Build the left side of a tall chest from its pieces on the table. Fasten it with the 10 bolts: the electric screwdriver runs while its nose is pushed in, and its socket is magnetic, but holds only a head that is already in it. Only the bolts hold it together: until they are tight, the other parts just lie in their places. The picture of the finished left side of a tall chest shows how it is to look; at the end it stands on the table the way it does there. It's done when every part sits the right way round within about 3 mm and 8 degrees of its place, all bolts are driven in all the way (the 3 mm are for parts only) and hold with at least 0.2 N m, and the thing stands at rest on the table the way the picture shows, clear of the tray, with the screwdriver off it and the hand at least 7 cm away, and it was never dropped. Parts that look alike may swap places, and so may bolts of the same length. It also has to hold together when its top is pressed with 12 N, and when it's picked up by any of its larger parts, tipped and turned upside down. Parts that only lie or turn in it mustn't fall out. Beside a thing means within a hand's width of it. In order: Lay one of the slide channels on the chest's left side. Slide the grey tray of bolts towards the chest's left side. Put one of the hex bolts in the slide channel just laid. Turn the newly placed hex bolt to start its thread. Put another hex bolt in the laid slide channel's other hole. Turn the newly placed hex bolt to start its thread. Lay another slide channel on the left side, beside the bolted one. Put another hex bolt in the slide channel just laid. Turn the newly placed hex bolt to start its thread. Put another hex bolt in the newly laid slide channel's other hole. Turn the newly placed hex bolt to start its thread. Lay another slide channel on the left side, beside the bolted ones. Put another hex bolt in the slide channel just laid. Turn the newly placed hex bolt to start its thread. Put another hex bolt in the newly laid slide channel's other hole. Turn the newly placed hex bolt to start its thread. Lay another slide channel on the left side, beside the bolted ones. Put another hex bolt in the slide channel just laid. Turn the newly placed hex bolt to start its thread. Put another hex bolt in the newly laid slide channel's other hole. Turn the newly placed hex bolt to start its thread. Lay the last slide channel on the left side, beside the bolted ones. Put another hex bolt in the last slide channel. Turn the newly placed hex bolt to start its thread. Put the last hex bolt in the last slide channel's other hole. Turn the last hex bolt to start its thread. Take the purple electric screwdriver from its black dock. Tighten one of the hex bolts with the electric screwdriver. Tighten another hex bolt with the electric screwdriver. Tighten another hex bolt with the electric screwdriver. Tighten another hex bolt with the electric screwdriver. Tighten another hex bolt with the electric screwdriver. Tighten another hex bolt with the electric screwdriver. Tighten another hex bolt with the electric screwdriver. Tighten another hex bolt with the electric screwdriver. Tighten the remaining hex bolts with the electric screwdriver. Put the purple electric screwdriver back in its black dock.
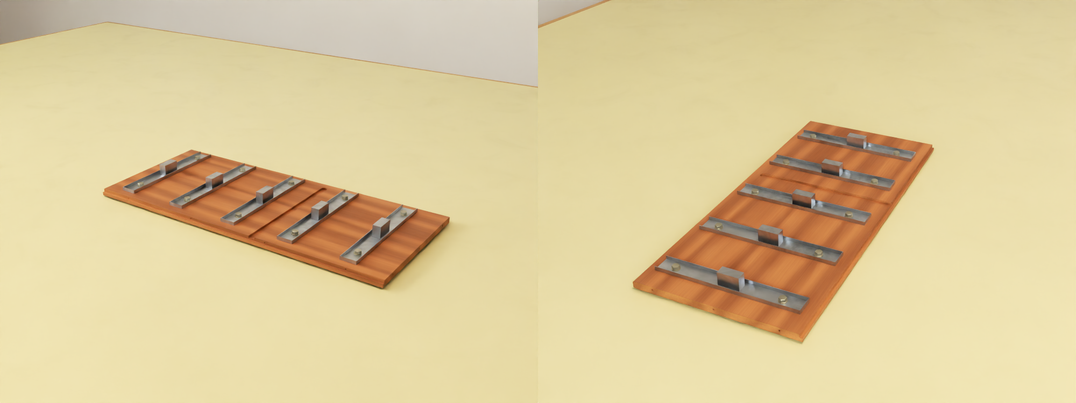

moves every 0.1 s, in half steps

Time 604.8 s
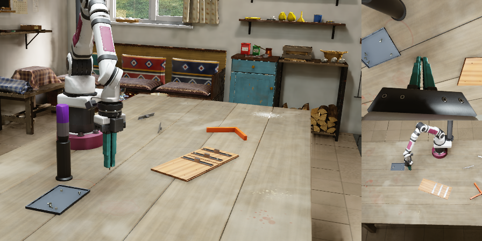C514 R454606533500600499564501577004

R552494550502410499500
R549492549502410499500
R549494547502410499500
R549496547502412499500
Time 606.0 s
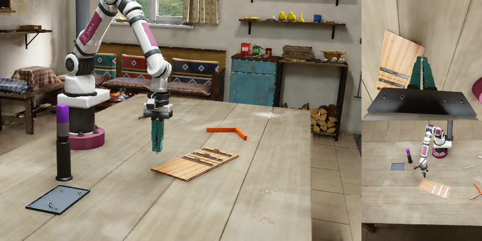C514 R486604565500600499403500523004

R552504554502412499500
R551506561502410499500
R554506567501410497500
R554510567504418498500
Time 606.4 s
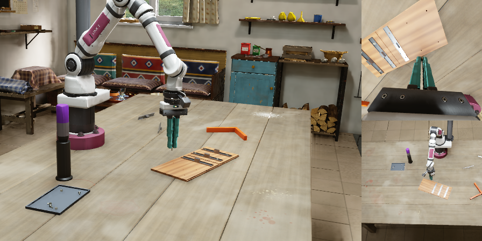C514 R497605579500600499409500457004

R550516567504428498500
R536526553502442499500
R522534534501458497500
R513526516501478497500
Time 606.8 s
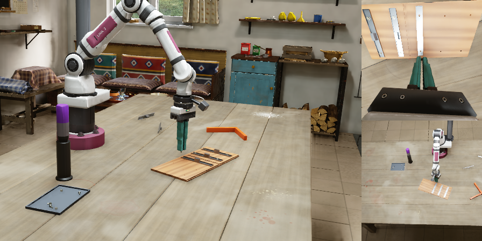C514 R504611589500600500432500427004

R504510504502492499500
hold
hold
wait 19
R502500499
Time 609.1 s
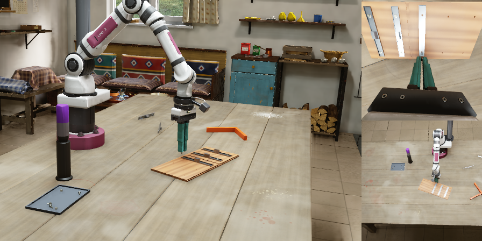C514 R504611589500600501433501425004

R507502496
R511504495
R510508493
R510510493
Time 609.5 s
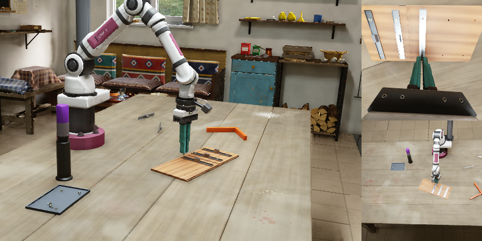C514 R506612588500600501433501425004

R506510495
R503508496
hold
hold
